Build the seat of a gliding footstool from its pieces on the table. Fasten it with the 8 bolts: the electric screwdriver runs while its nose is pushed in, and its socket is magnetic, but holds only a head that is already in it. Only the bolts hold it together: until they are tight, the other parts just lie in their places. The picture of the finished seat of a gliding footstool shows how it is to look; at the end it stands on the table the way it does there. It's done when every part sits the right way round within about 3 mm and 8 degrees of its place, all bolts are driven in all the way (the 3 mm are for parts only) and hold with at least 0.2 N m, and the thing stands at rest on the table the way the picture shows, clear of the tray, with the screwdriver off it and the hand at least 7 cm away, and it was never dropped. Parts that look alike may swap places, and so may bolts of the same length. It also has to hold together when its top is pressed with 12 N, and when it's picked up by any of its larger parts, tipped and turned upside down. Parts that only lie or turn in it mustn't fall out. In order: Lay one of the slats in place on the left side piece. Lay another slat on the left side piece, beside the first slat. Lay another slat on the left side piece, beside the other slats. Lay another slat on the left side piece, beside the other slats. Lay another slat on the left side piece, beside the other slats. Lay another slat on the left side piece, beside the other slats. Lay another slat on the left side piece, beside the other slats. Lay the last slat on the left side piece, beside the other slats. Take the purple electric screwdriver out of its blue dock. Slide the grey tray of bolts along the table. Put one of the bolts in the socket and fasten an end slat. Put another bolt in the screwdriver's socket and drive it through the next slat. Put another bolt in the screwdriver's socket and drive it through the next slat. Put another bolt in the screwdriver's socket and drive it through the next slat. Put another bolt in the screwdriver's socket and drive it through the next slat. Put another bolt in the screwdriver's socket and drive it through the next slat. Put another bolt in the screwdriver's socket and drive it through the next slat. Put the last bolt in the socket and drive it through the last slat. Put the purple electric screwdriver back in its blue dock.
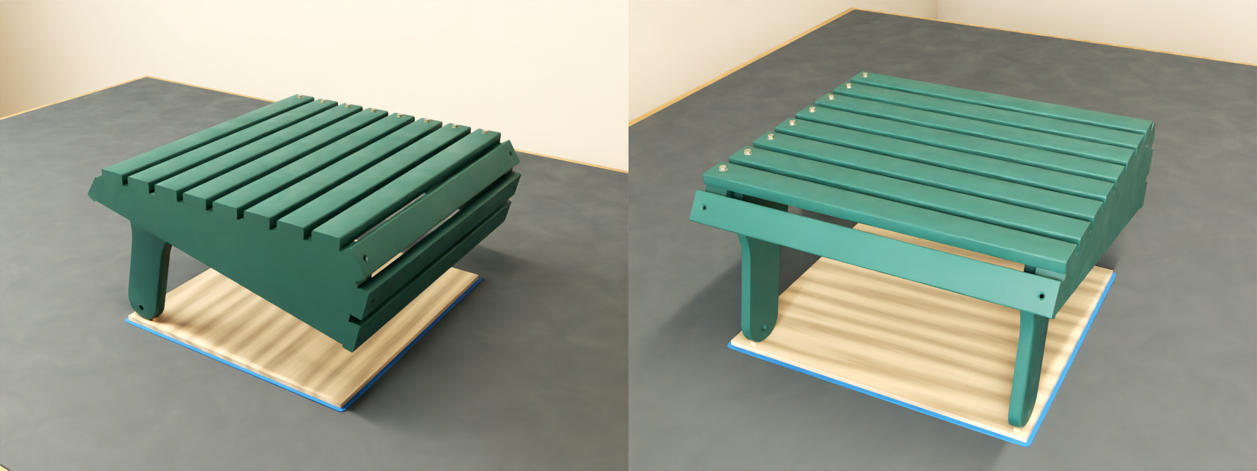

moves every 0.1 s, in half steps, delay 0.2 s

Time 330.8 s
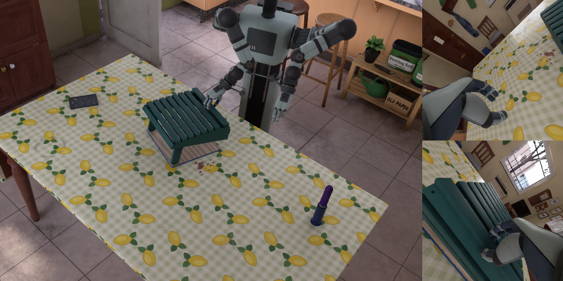C543 R528814649483598503417487446022t513524604i519558605m505558605r491536547e539713680 L598789606500600500535500594031t513482604i520439605m505439605r492466555e660704653

hold
hold
hold
hold
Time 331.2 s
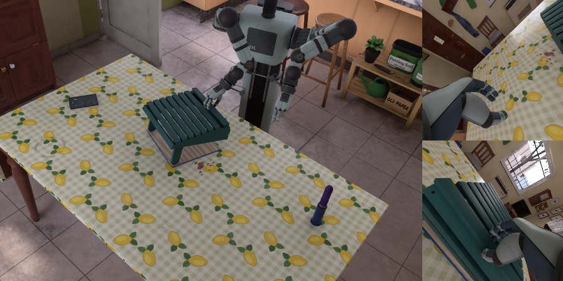C543 R528814649483598503417487446022t513524604i519558605m505558605r491536547e539713681 L598789606500600500535500594031t513482604i520439605m505439605r492466555e660704653

hold
hold
hold
Rt502514496
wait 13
R497500504
Rm499493497
hold
Rt501507498i500496499m500497499
Rt500501500i500500501m501500500
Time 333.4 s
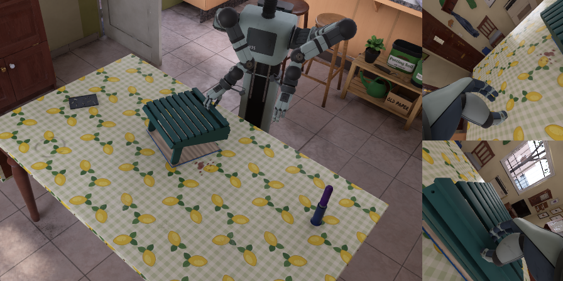C543 R527814649483598503417487446022t513524604i519558605m505558605r491536547e539713681 L598789606500600500535500594031t513482604i520439605m505439605r492466555e660704653

Rt500499500i500501500m501501500
Rt500499500m500501500
hold
hold
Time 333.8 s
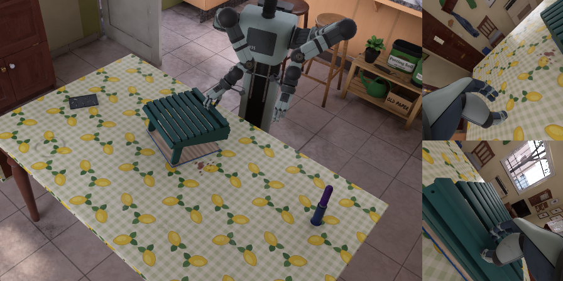C543 R527814649483598503417487446024t513523604i520560606m506560605r491536547e539713681 L598789606500600500535500594031t513482604i520439605m505439605r492466555e660704653

Rt500499500i500502500m500501500
hold
R499498503t500498500i500502500m500502500
hold
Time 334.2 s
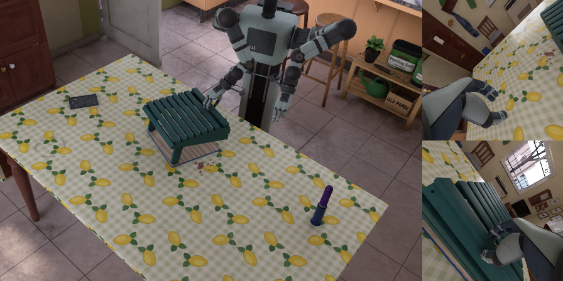C543 R527815649483598503417487446026t513522604i520560605m505560605r491536547e539713680 L598789606500600500535500594031t513482604i520439605m505439605r492466555e660704653

Rt500497500i500499500r500499502
R499498503t500497500i500499500m500499500r500499504
Rm500499500r500499504
Rr500499505
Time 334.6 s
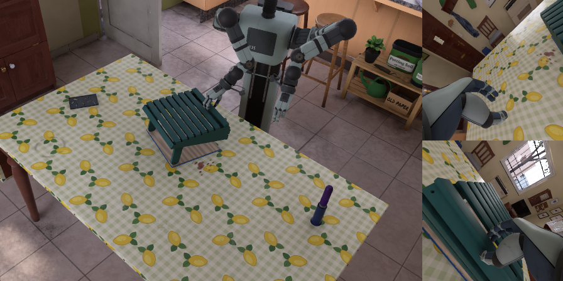C543 R527814649483598503417487446030t512520604i520562605m506562605r492536548e539713681 L598789606500600500535500594031t513482604i520439605m505439605r492466555e660704653

Rr500499504
hold
hold
hold
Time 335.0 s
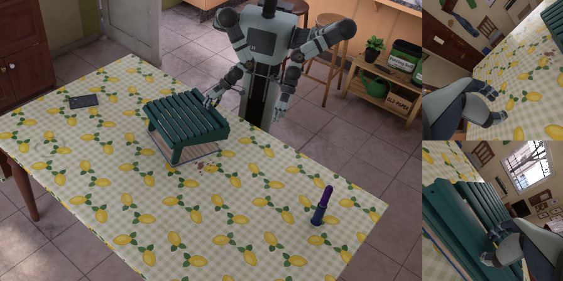C543 R527814649483598503417487446031t512518604i520562605m505561605r492534554e539713681 L598789606500600500535500594031t513482604i520439605m505439605r492466555e660704653

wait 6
R499498503
R498492505493500499500
R498488505486502496500
R497486506484504495500
R493486504486504494500r500499501
R492492502491502496500t500499501
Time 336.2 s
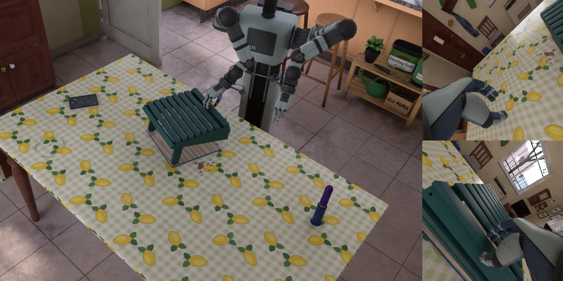C543 R527813649484599499416486447031t512518604i520561605m505561605r492534554e538712681 L598789606500600500535500594031t513482604i520439605m505439605r492466555e660704653

R491498500
R493500499r500500501
R493500499
R493502499
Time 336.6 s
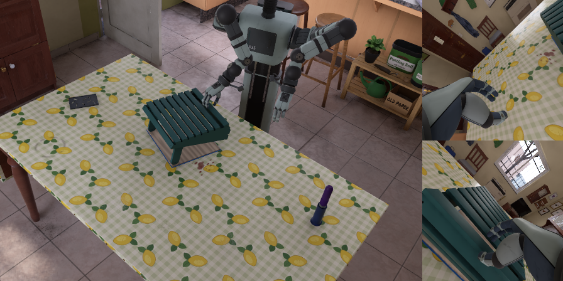C543 R526812649487599492415484450032t512517605i520561605m505561605r492533555e537711682 L598789606500600500535500594031t513482604i520439605m505439605r492466555e660704653

R493502499498500501500
R495502498
R496502500
R496502500
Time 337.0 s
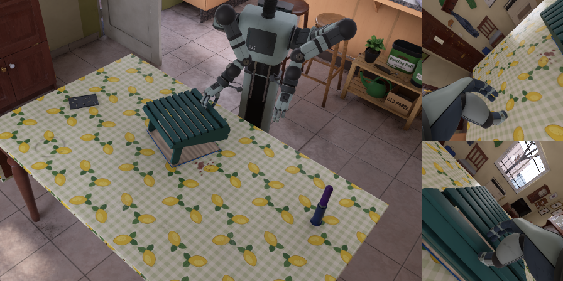C543 R525812648486599492415484450032t512517605i520561605m505561605r492534556e536711682 L598789606500600500535500594031t513482604i520439605m505439605r492466555e660704653

R496502500
R496502500
R496500500
R494500501
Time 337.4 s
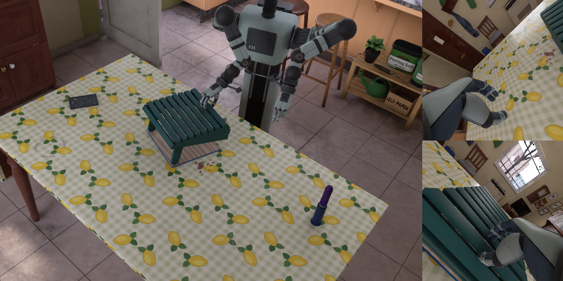C543 R524813648486599492415484450032t512517605i520561605m505561605r492534556e535712682 L598789606500600500535500594031t513482604i520439605m505439605r492466555e660704653

R493502499t501501499
R494502501
Rt501503499
R497500504t501504500
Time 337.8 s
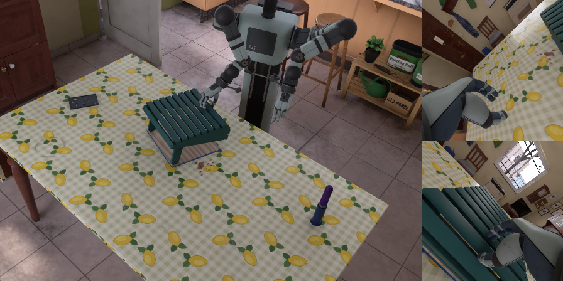C543 R523813647486599491415484450034t512515605i520561605m505561605r492534556e535712682 L598789606500600500535500594031t513482604i520439605m505439605r492466555e660704653

R500498504t501505500
R503490505t500505500
R503482505t500505500
R503472505t500501500
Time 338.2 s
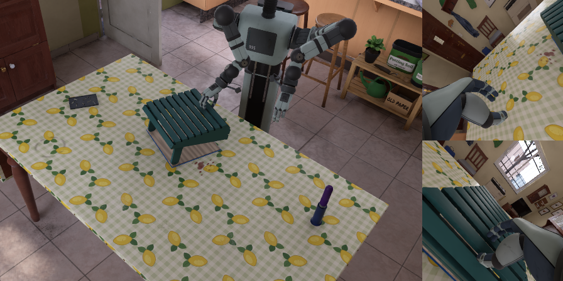C543 R523813648486599492415484450034t513515605i520561605m505561605r492534556e535711682 L598789606500600500535500594031t513482604i520439605m505439605r492466555e660704653

R502462504t500499500
R499456503t500498500
R499458503
R499474503
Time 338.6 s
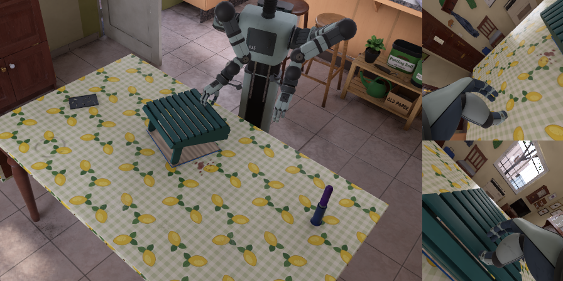C543 R524807648486599491415484450030t513519604i520561605m505561605r492534556e535707685 L598789606500600500535500594031t513482604i520439605m505439605r492466555e660704653

hold
hold
hold
hold
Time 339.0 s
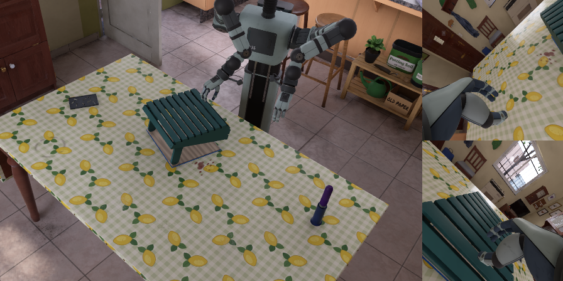C543 R524802648486599491415484450031t513517604i520561605m505561605r492534556e534703688 L598789606500600500535500594031t513482604i520439605m505439605r492466555e660704653

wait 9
R498500505503500496500t500503500i500497500m500497500
R496500509506500490500t500505500i500494500m500495500
R493498513509500484500m500495500
R493498513510500481500t500505500i500494500m500495500
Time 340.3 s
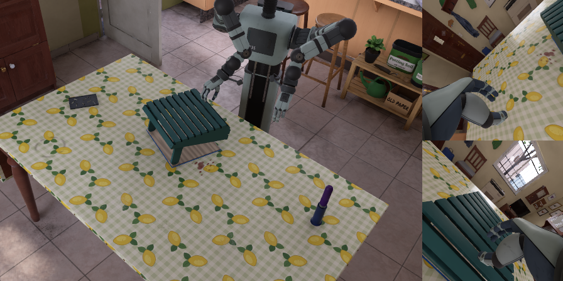C543 R524802648487599492415485450030t513518604i520561605m505561605r492534556e533703688 L598789606500600500535500594031t513482604i520439605m505439605r492466555e660704653

R492498511509500484500t500504500i500494500m500495500
Rt500504500i500494500m500495500
Rt500504500i500494500m500495500
Rt500504500i500494500m500495500
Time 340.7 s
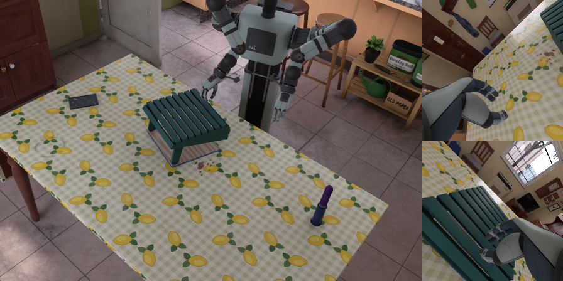C543 R523802650499600499414498449017t513524605i520553606m505554605r492534556e524701692 L598789606500600500535500594031t513482604i520439605m505439605r492466555e660704653

Rt499504500i500494500m500495500
Rt499505500i500494500m500495500
R499514503t500505500m500495500
R497548504t500505500i500497499m500495500
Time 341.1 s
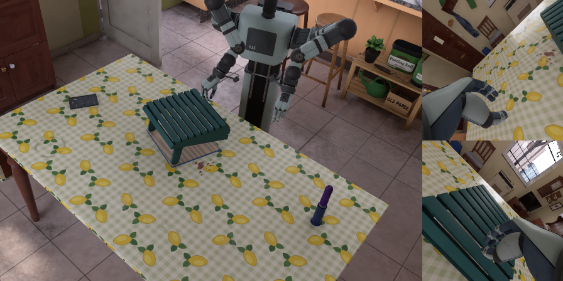C543 R523802650499600500414499449006t513528605i520546606m505548605r492534556e523701692 L598789606500600500535500594031t513482604i520439605m505439605r492466555e660704653

R497566504t500505500
R499548503t500502499i500498499m500499499
R501520502t501507497i499496499m499496498r500500499
R500506504t501511496i498493498m499495498r500500497
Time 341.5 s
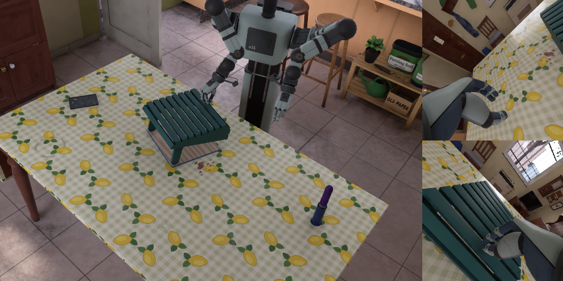C543 R523810651499600500414499449000t513533605i520542605m506543606r492534556e524706687 L598789606500600500535500594031t513482604i520439605m505439605r492466555e660704653

R496506505t501507498i499495499m500496499
R494504501t501507498i499497499e487508498
R494504501t501508497m500497498r500500498
hold
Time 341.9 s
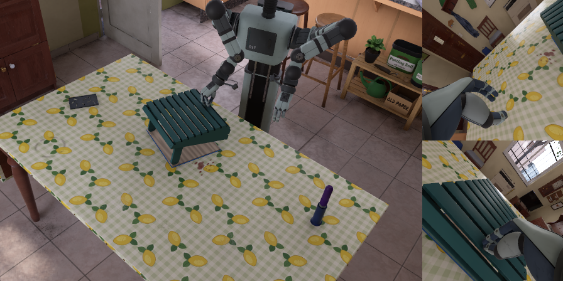C543 R523812651499600499414499449000t512535604i520540605m505541605r492534553e524708686 L598789606500600500535500594031t513482604i520439605m505439605r492466555e660704653

Rt501507498i499496499r500501498
R497502504r500501499
R497496504
R497488504
R499484503t501507497i499499499
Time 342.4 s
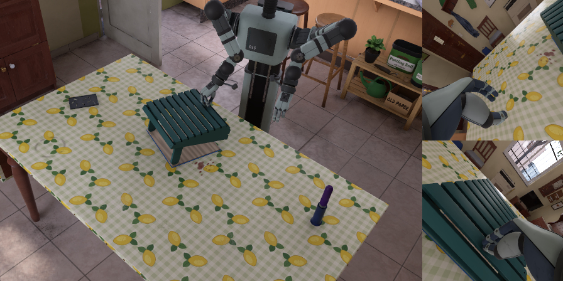C543 R523812650500600500414499449000t512534604i520539605m505541605r492534551e523708686 L598789606500600500535500594031t513482604i520439605m505439605r492466555e660704653

R499488503t501509497i498498499
Rt501509497i498497499m499496498
R499498503t501510496r500500499
Rt501511496i498494498m499495498r500501499
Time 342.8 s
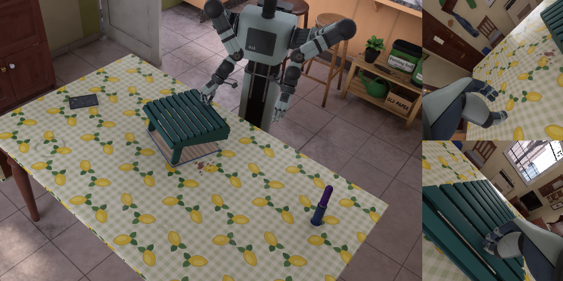C543 R522810650500600500414499449000t513536604i520541605m505541605r492535551e523707687 L598789606500600500535500594031t513482604i520439605m505439605r492466555e660704654

Rt502512495m500494497r500501498
Rt502512495i498494497
Rt502513494i498493497m500493496
Rt502514494r500500499
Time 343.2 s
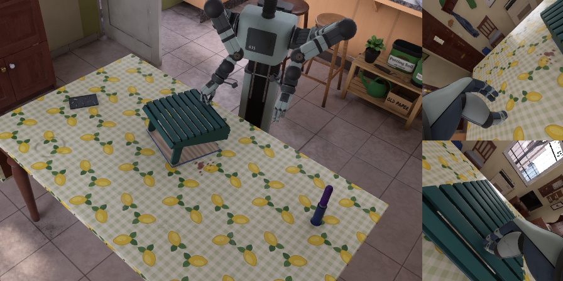C543 R522810650499600500414499449000t512537604i519541605m504541605r492535550e523707687 L598789606500600500535500594031t513482604i520439605m505439605r492466555e660704654

Rt502514494i498492497
Rr500501499
Rr500501499
hold
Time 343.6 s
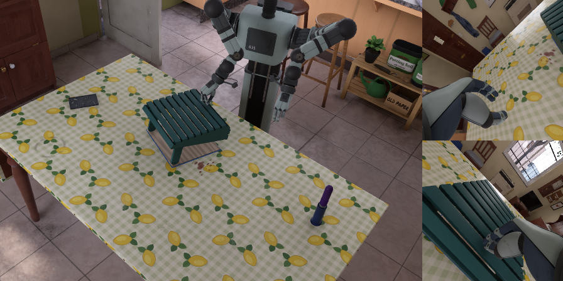C543 R523810650499600500414499449000t513537603i519541605m506541605r492536548e523707687 L598789606500600500535500594031t513482604i520439605m505439605r492466555e660704654

hold
Ri498493497
hold
Rt502513494
hold
hold
Rt502515494
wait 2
Rt502513495
Rt502512495i499495498m499494497
hold
Rr500499500
hold
Ri498496498m499495497
Rt502511495r500500501
Rt502513495i498495498m499494497
Rt502514494i498494497m500493496
Rt503515494m500493496r500500499
Rt502513495i499495498m499494497
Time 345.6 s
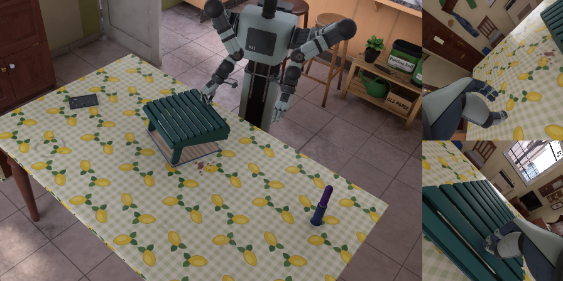C543 R522810650499600500414499449000t512537604i519539604m505540605r492536548e523707687 L598789606500600500535500594031t513482604i520439605m505439605r492466555e660704654

Rt501510497i499497499m498496498
Rt501511496r500500501
Ri499496498m500495497
Rt502509496i499496498m500496497
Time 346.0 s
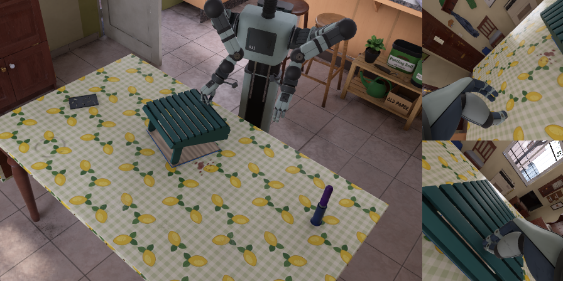C543 R522810650499600500414499449000t512537604i519539605m505540605r492536547e523707687 L598789606500600500535500594031t513482604i520439605m505439605r492466555e660704654

Rt501509496i499495498
Rt501513494i498493497m499494496
Rt501514494i497492497m498493496
Rr500500499
Rm499493496
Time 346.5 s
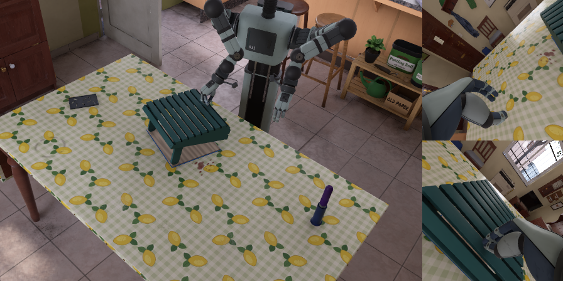C543 R522810650499600500414499449000t513538603i521541605m506541605r492536548e523707687 L598789606500600500535500594031t513482604i520439605m505439605r492466555e660704654

hold
hold
Rt502512495
Rt502511495i498493497m499495497
